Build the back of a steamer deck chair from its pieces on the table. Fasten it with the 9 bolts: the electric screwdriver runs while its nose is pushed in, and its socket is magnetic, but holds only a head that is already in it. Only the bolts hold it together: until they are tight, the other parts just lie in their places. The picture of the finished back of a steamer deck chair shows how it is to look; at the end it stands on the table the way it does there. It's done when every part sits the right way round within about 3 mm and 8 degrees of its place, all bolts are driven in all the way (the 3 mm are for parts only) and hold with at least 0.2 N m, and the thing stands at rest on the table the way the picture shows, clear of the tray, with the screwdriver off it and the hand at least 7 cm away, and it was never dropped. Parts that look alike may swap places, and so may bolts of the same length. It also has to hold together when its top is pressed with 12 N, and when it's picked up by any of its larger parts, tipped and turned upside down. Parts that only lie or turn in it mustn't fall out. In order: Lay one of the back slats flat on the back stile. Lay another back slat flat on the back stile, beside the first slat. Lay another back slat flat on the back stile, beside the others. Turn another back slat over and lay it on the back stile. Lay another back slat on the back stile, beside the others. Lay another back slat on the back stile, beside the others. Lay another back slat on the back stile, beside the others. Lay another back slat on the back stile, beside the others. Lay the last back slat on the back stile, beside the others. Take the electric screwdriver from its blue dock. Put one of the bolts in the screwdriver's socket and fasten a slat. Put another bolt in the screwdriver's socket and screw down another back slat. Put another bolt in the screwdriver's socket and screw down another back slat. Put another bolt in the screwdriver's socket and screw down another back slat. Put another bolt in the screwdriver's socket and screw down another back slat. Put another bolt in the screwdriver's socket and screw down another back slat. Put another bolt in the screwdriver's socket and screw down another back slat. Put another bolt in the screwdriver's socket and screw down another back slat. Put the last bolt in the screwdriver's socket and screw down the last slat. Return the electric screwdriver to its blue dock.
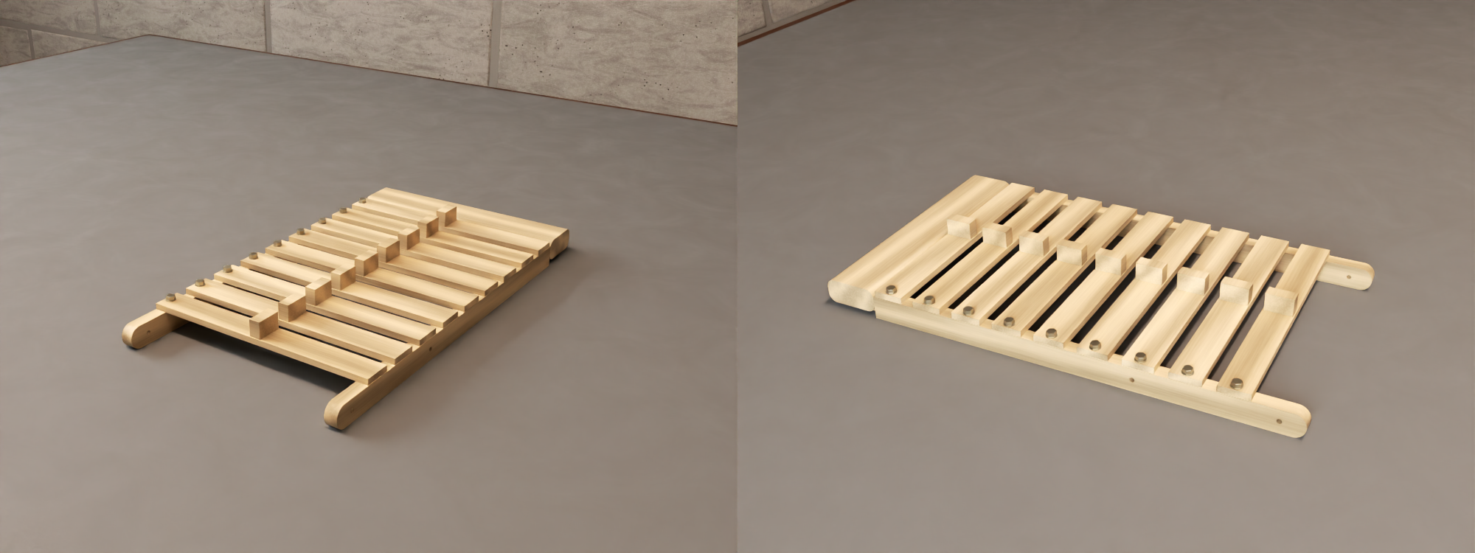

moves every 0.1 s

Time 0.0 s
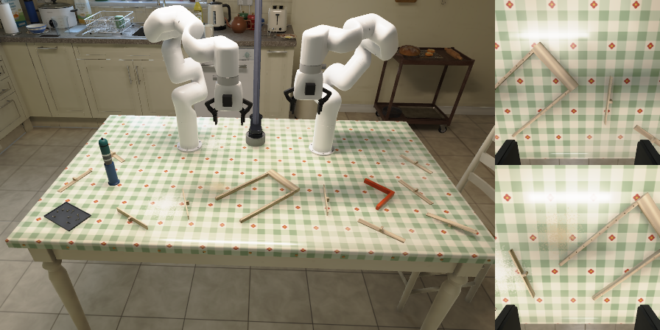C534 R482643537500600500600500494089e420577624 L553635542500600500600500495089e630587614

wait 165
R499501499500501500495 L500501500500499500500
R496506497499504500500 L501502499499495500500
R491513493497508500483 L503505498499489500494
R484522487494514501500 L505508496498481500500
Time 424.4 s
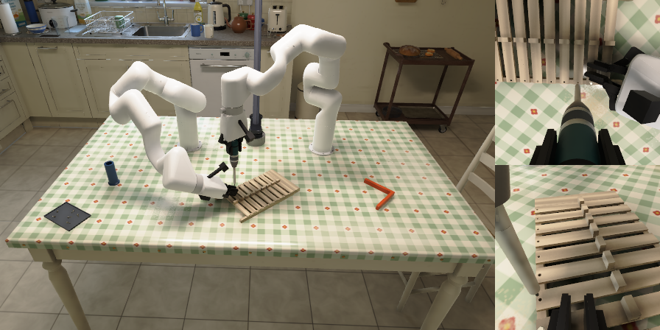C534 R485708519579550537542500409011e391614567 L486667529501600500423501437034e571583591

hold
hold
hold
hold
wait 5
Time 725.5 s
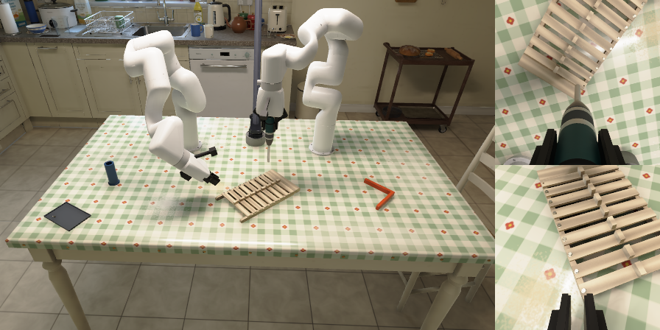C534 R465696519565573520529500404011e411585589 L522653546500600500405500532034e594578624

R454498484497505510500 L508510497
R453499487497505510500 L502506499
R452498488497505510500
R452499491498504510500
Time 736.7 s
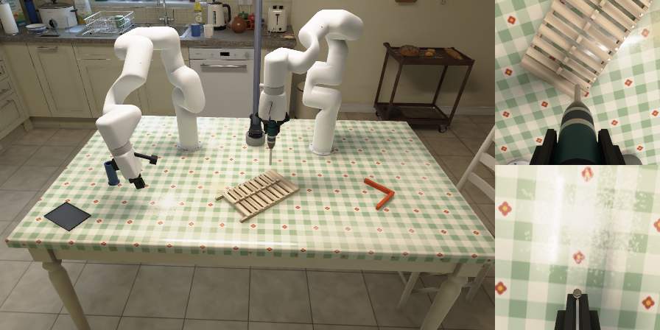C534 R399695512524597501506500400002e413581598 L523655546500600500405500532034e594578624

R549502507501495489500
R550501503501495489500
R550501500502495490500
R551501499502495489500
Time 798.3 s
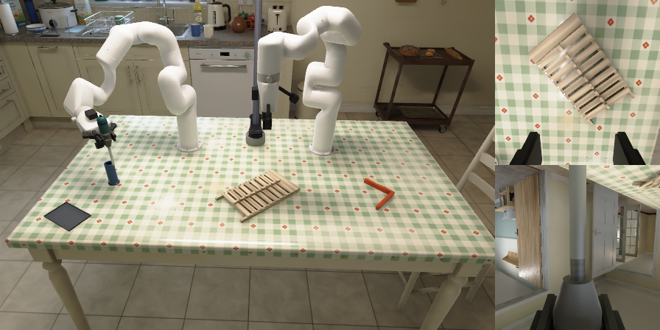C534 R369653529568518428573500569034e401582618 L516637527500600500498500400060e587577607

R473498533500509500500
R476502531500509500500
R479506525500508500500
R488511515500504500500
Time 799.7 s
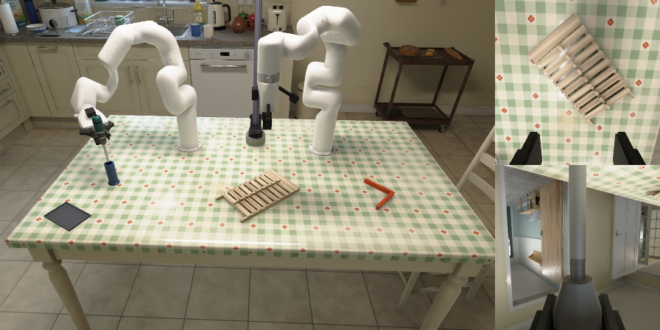C534 R358661543557518420581500558034e400582622 L516637527500600500498500400060e587577607

R500518499
R499525500
R500530500
R500530500
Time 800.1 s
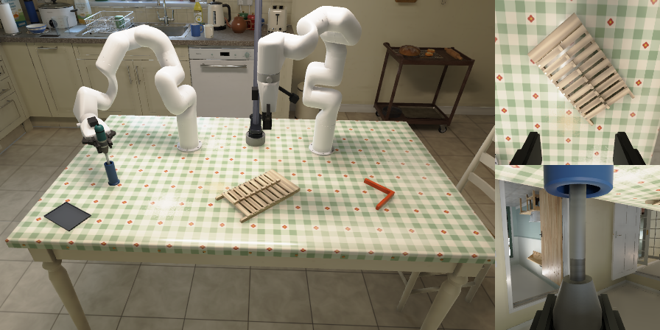C534 R358672543557517420581500558034e393586624 L516637527500600500498500400060e587577607

R500528500
R500525500
R500520500
R500515501
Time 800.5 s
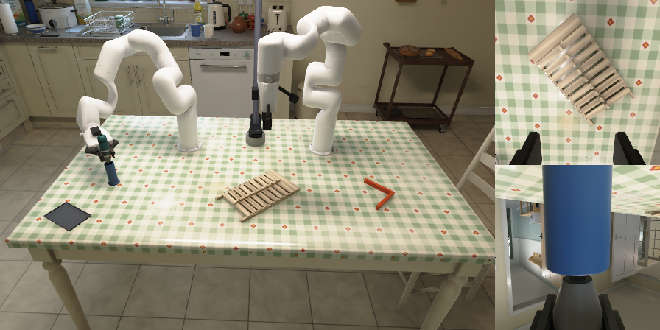C534 R358682543557517420581500558034e385590625 L516637527500600500498500400060e587577608

R500509500
hold
hold
hold
hold
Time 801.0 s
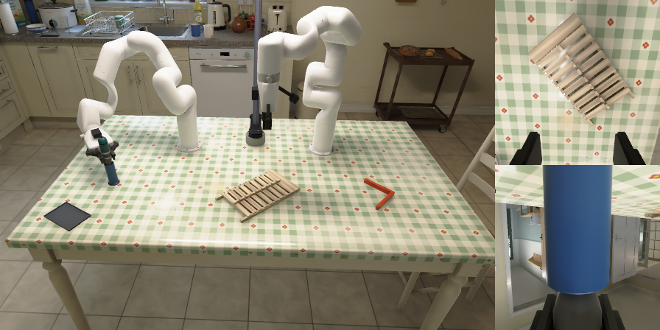C534 R358684543557518420581500558034e384591625 L516637527500600500498500400060e587577607

R500500500
R500502500
R500504500
R500504500
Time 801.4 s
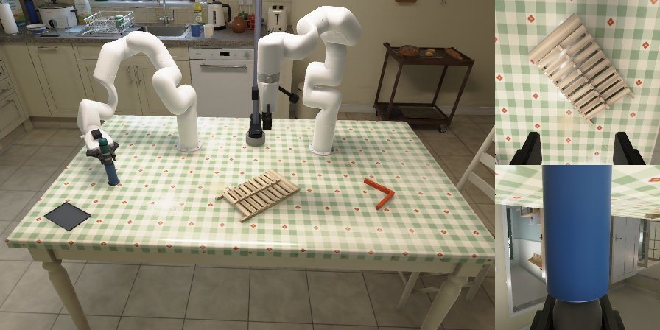C534 R358685543557517420581500558034e383592625 L516637527500600500498500400060e587577607

R500504500
R500504500
R500503500
R500499500
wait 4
R500500500500500500528
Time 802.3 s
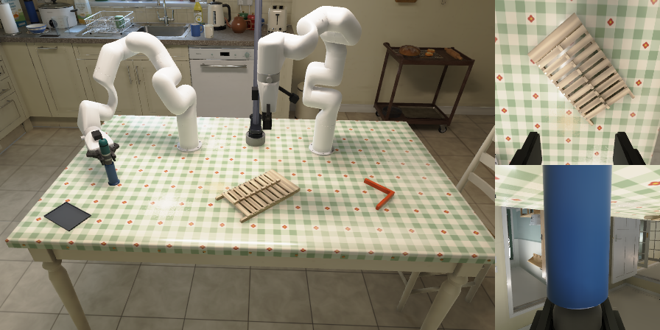C534 R358686543557518420581500558034e382592625 L516637527500600500498500400060e587577607

hold
hold
hold
hold
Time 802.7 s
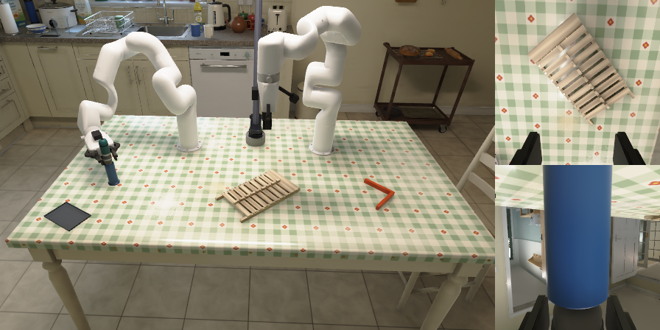C534 R358686543557518420581500558053e382592625 L516637527500600500498500400060e587577607

hold
hold
hold
R499499502
R495498507
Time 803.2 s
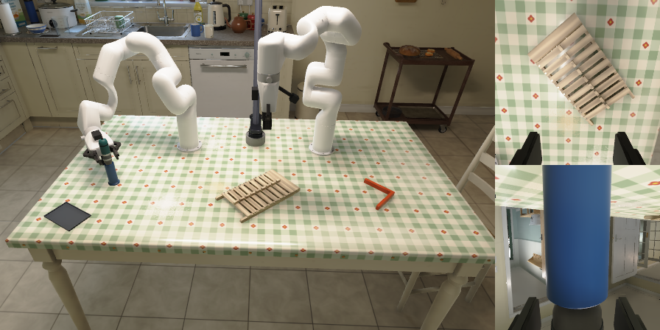C534 R358686543557517420581500558062e382592625 L516637527500600500498500400060e587577607

R489497513
R484496521
R482495525
R480495526
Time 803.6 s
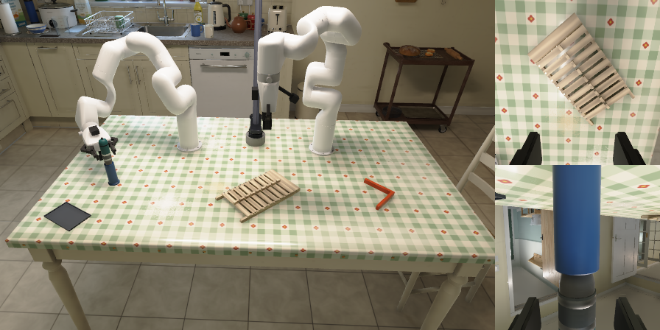C534 R352684552557518420582500558062e382593627 L516637527500600500499500400060e587577607

R485496520
R492497511
R497499504
hold
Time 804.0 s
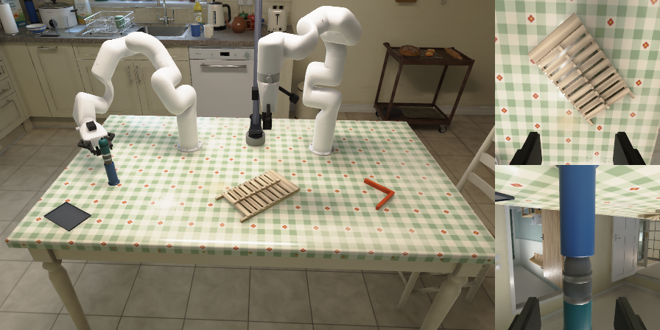C534 R348683557557518420581500558062e381594629 L516637527500600500498500400060e587577607

hold
R500500500e502496476
hold
hold
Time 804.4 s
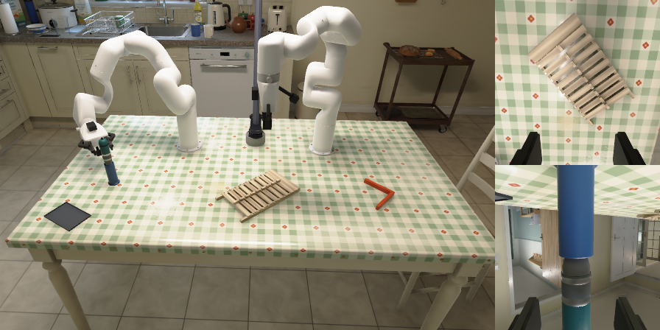C534 R349682557558517420581500558062e382593623 L516637527500600500499500400060e587577607

R498501502
hold
hold
R500500500
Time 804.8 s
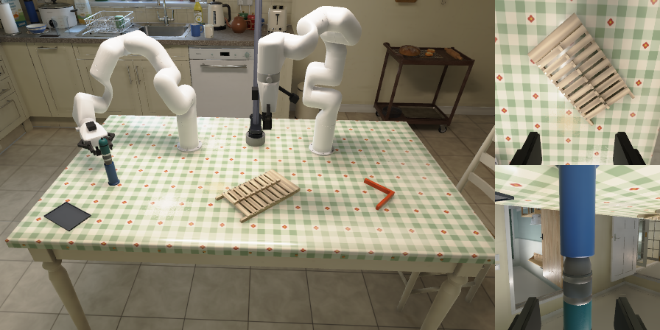C534 R348683557557518420581500558062e382593623 L516637527500600500499500400060e587577607

hold
hold
hold
hold
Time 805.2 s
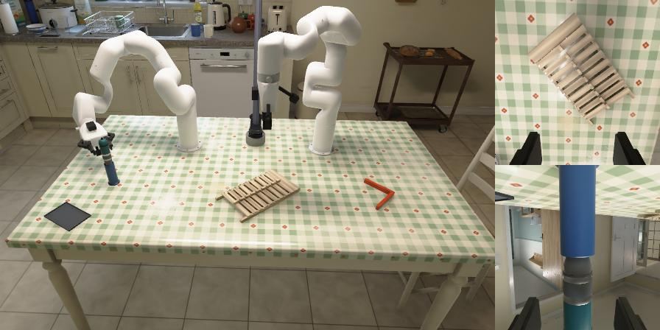C534 R348683557557518420581500558062e382593623 L516637527500600500498500400060e587577607

hold
hold
hold
hold
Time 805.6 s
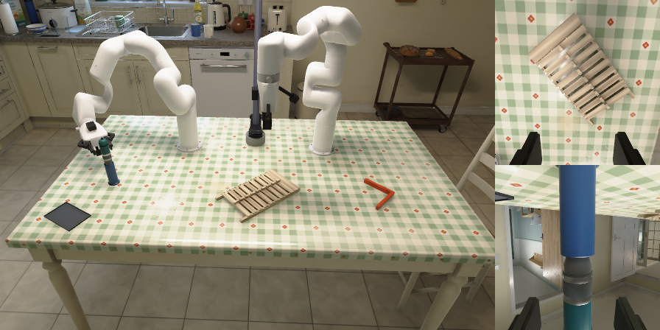C534 R348683557557518420581500558062e382593623 L516637527500600500498500400060e587577607

done
